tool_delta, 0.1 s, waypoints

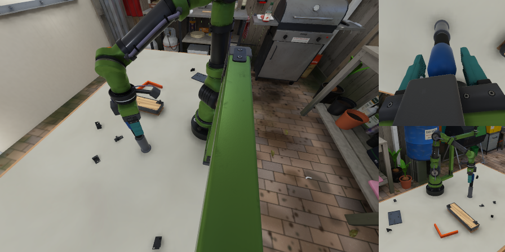R -192 362 292, -4 100 -1, -39 0 92, 64. Camera 540, 0 78 62, 100 0 0

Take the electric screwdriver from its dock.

R516501504500501500460
